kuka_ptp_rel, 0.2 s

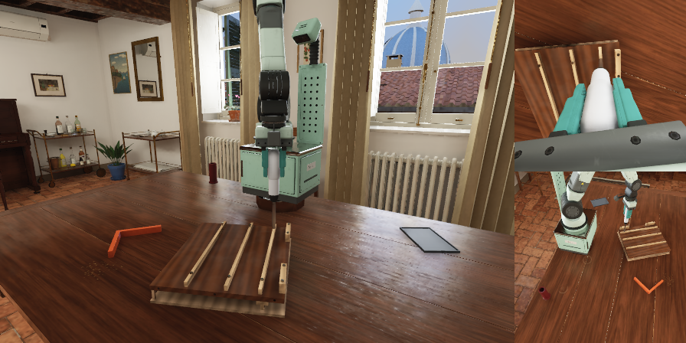R joints -23 21 9 129 -6 31 5, 301 153 220, -2 -1 -100, -52 85 1, 34. Camera 928 534 406, -80 -55 -24, -57 82 -1

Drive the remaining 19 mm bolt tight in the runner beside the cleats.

GRIP(0.1)
